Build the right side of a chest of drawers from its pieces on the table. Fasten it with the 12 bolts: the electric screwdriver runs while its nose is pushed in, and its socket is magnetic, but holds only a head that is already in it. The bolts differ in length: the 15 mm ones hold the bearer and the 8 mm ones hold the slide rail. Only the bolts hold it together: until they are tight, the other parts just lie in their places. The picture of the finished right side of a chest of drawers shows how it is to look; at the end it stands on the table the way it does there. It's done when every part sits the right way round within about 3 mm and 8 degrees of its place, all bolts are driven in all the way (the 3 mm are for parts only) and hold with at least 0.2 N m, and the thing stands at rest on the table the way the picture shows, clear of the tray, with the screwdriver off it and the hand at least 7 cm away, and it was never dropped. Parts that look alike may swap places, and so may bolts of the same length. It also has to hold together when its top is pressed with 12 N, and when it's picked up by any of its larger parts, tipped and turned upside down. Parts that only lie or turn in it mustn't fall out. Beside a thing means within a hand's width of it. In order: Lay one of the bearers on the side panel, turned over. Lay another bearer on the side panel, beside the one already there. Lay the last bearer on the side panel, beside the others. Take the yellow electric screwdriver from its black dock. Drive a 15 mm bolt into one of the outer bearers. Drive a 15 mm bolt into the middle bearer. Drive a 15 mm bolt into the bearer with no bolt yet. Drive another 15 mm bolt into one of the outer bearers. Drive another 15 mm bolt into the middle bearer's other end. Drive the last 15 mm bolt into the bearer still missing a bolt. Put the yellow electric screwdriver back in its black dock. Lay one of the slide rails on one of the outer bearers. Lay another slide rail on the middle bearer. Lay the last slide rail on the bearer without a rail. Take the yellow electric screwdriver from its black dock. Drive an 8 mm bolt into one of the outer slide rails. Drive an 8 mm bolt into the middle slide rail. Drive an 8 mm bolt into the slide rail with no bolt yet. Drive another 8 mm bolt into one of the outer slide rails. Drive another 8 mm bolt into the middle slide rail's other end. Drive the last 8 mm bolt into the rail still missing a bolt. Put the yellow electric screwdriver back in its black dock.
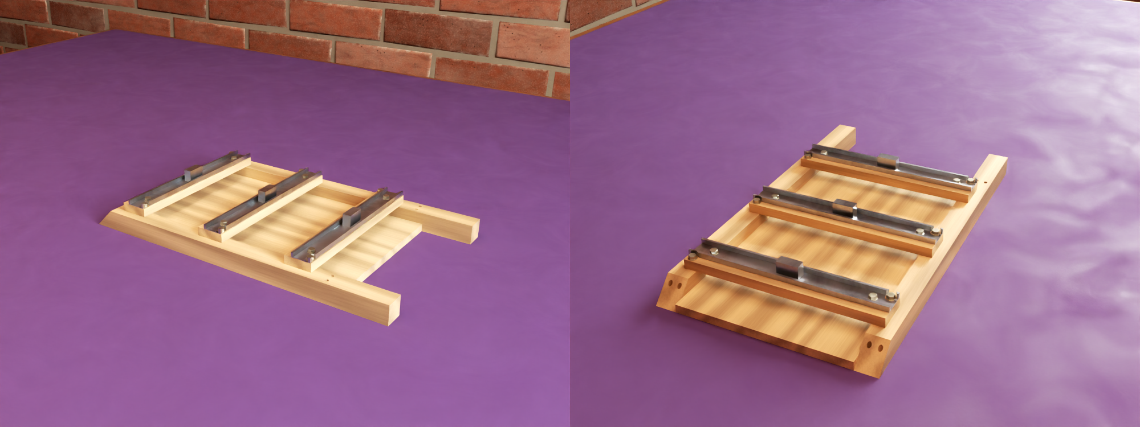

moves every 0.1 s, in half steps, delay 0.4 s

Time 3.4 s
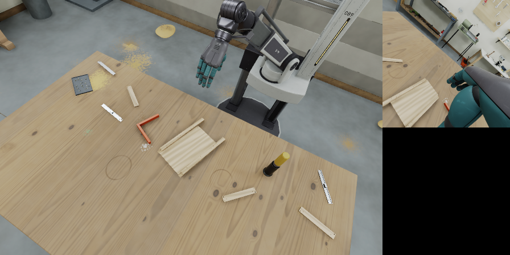C557 R535639402500600500451500413093t515490622i521603619m504605623r487605619l472601598e562604439

R498500498
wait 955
R500494498
R500486498
R498474498
R498464498
R498454498e502450502
R500446500e502442502
R498440498e504434502
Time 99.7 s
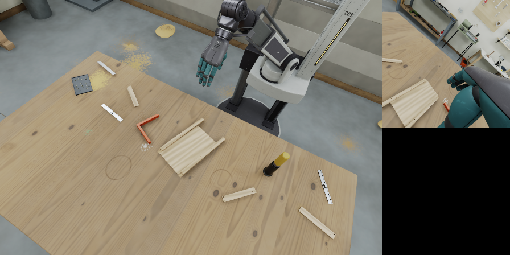C557 R535636402500600500451500413093t515490622i521603619m504605623r487605619l472601598e562602439

R498438498e502430502
R498432498e504424502
R498426498e504418504
R498426498e504416504
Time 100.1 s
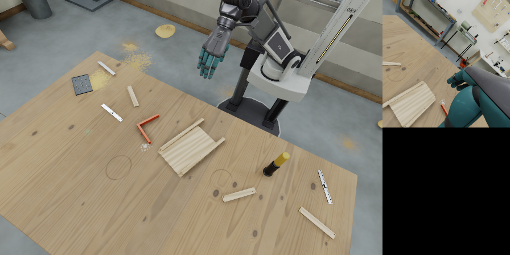C557 R535625402500600500451500413093t515490622i521603619m504605623r487605619l472601598e561591439

R500426498e506416504
R498430498e506418504
R498432498e506420504
R498436498e506424506
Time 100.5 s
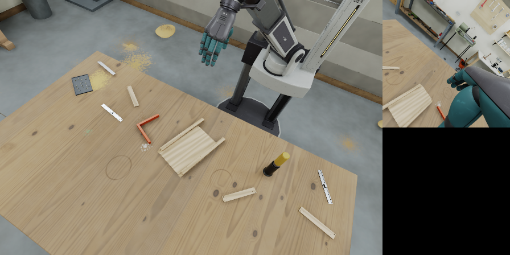C557 R535609402500600500451500413093t515490622i521603619m504605623r487605619l472601598e561576439

R498444498e508430506
R498450498e508436506
R498460498e508444506
R498470496e508456506
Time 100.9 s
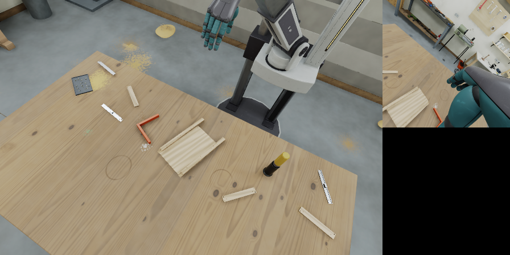C557 R535594403500600500451500413093t515490622i521603619m504605623r487605619l472601598e561561439

R498480496e508466506
Re508478506
Re508486506
R498502498e506490506
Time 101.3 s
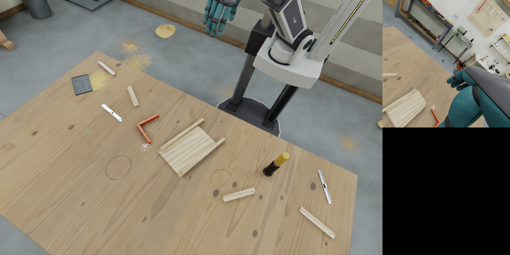C557 R535585403500600500451500413093t515490622i521603619m504605623r487605619l472601598e561552439

Re504490504
Re504492504
Re504488504
Re504490504
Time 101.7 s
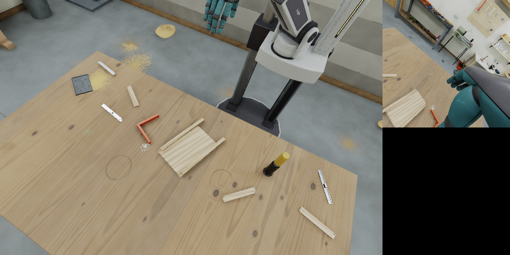C557 R535584402500600500451500413093t515490622i521603619m504605623r487605619l472601598e561550439

Re504490504
Re504490504
hold
hold
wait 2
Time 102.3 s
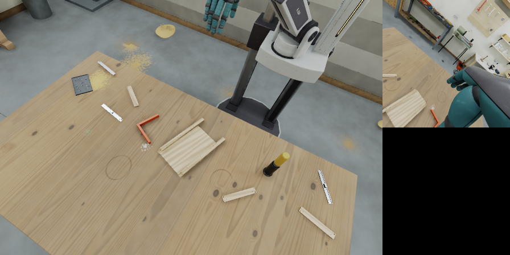C557 R535584402500600500451500413093t515490622i521603619m504605623r487605619l472601598e561550439

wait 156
Rm500499500
Ri498500500m500485501r500493502l500498501
Ri496500500m500461494r500464501l501481507
Ri495500500m501442477r501442485l504457503
Rm502448466r503438464l509439482
Rm502470470r504461461l509451468
Ri499500500m501489483r503483472l507474470
Rm501497493l503492484
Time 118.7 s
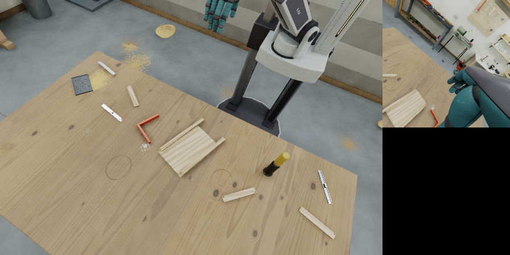C557 R535584402500600500451500413080t515490622i518603619m504567618r487571621l473582605e561550439

Rr500499495l502498495
Rl501499498
Rr500500498
Rl501500499
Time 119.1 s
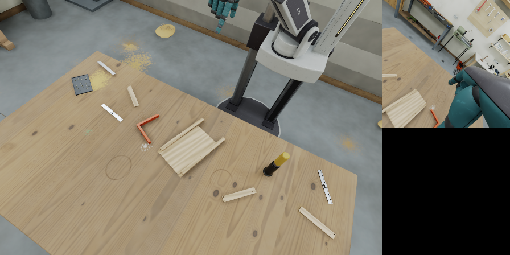C557 R535584402500600500451500413065t515490622i516603619m506537588r491532581l481533574e561550439

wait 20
R500508494t500503500i500498501
R507530480500496500500t500506500i500495502
R514556463500490500500t500509500i500492502
R517574453500488500500t500510500i499491502
R519580449500488500500t500510498i499491499
R523582443500486500500t500511491i500491495
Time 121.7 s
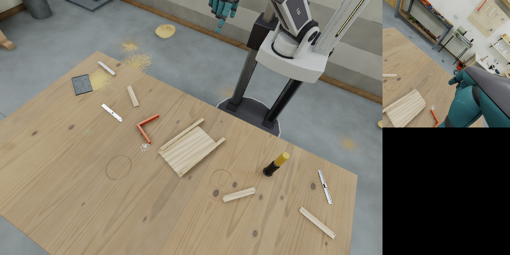C557 R535585402500600500451500413063t515492622i516602619m506536587r491532579l482532571e562553438

R524584440498486500500t500511487i500491490
R522588441498486500500t501509488i501491487
R521588443500486500500t501509491i501490489
R522588441500486500500i502491493
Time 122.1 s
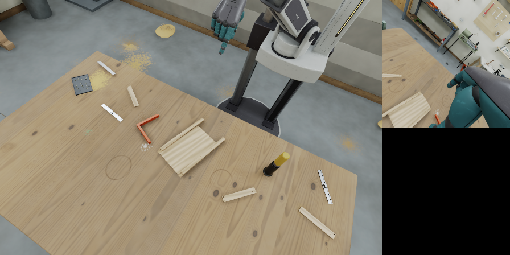C557 R539601392500600500459500409045t515504621i515591621m506536587r491532579l482532571e564567430

R522586441498486500500t501505497i501496497
R522588441498484500500t500504498i500498499
R520590441498484500500t500503499i500497499r500500499l501500499
R522594441498486500500t500507499i501491498m500499497r500499496l501500497
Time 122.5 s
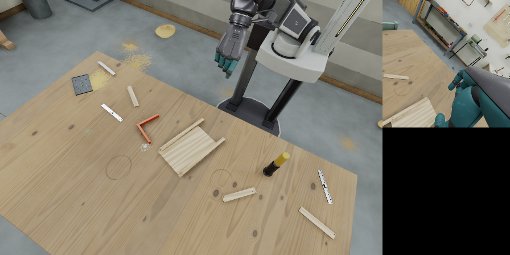C557 R545619380500600500469500405026t516517607i516578607m506536587r491532579l482532571e566582421

R523594443500486500500t501512497i502486495m500498496l502499496
R523592445500486500500t500499500i500501501m500500501r499500500l500501501
R523590445498486500500r500500502
R523590445498486500500l500501502
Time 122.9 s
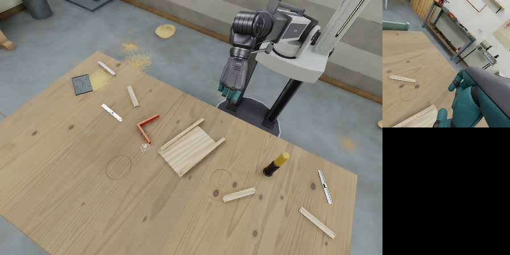C557 R550638367500600500480500402019t517522605i517574605m507536587r491532578l482532571e568598411

R525590442498486500500l501500501
R527586444498486500500
R529586444498484500500
R525586442500486500500
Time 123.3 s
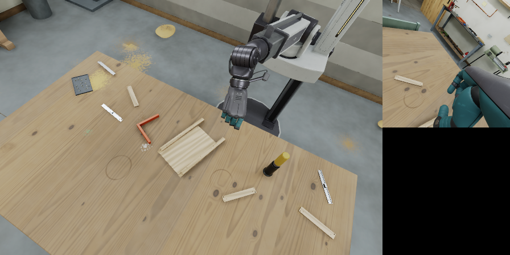C557 R555657356500600500490500401015t517523604i517572605m507536586r491531578l481532570e570614401

R522588441500486498500
R520590439498486500500
R518590441498484500500
R517588443498486500500
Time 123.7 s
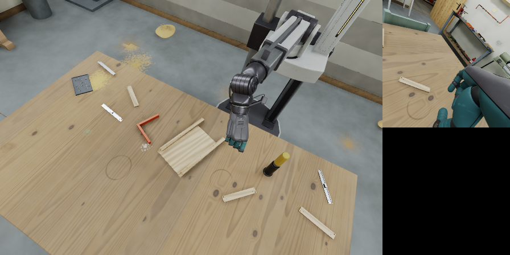C557 R561676344500600499501499400018t517522605i517573605m507536587r492531579l482532570e572629391

R518586441498486500500
R520586441498486500500
R523586443498486500500
R521578449498488500500
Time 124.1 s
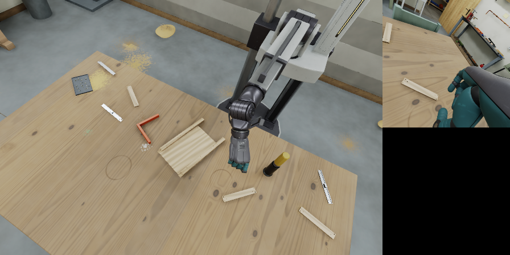C557 R566695332500600499512499401018t517522605i517573605m507536587r492531579l482532570e572645379

R519572455500488500500
R516562459500490500500
R512550465498492500500
R505524482
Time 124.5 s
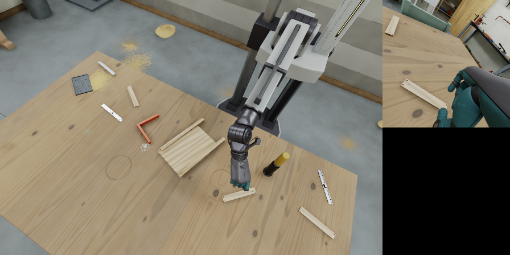C557 R571713319500600499521499402018t517522605i517573605m507536587r492531579l482532570e573661366

hold
hold
R498500500
hold
